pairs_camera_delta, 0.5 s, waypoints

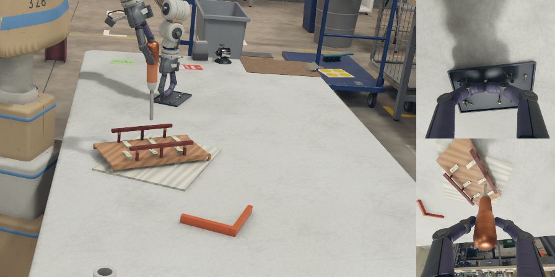R -149 -219 1825, 31 89 32, 11 -37 92, 29, tips 0 -24 145, 0 22 145. L -145 -142 2369, -10 93 36, 39 -30 87, 0, tips 0 7 128, 0 -6 129. Base. Camera 739, 9 -93 -36

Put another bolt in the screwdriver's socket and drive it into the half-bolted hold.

R: position x=-1 y=-18 z=+23 rotation rx=+13.5 ry=-3.5 rz=-5.6 grip=-15 thumb thumb_x=+0 thumb_y=+24 thumb_z=-10 index index_x=+0 index_y=-32 index_z=-15 | L: position x=+2 y=-12 z=-54 rotation rx=+2.8 ry=-26.3 rz=-7.6 grip=+1 thumb thumb_x=+0 thumb_y=-5 thumb_z=-3 index index_x=+0 index_y=+10 index_z=-7 | base forward=+0 left=+0 turn_left=+0.0
